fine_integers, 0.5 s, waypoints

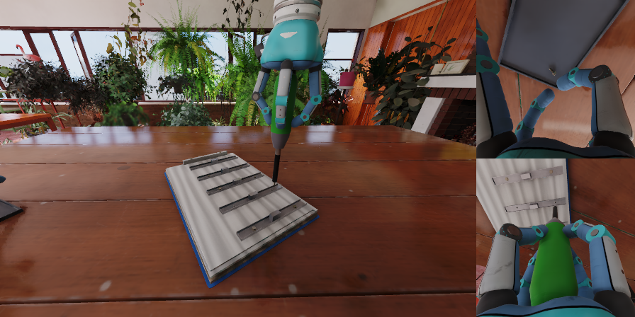R 381 -216 167, 1 0 -100, -71 -71 -1, 26, tips 0 -20 122, 20 0 122, 0 19 122, -20 0 122. L 573 386 33, 0 0 -100, -87 -50 0, 10, tips 0 12 111, 93 0 111, 0 -11 111, -96 0 109. Base. Head -24 25. Camera 162 -37 221, 83 -36 -42, -40 -92 0
38121,-21649,16721,-28958,12021,-142,2568,0,-2013,12182,1994,0,12196,0,1895,12231,-2044,0,12184,57306,38568,3322,-27189,15684,81,960,0,1153,11089,9307,0,11134,0,-1147,11075,-9619,0,10858,0,0,0,-4145,4368

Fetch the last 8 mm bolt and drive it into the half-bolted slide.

38659,-21703,15310,-28958,12022,-141,1094,100,987,10081,-2009,-100,8796,400,-2000,9034,1756,-100,9083,57569,38004,876,-26330,17103,-27,958,0,1107,11083,9638,0,10813,0,-1135,11071,-9579,0,10895,5,2,-5,-4172,4368
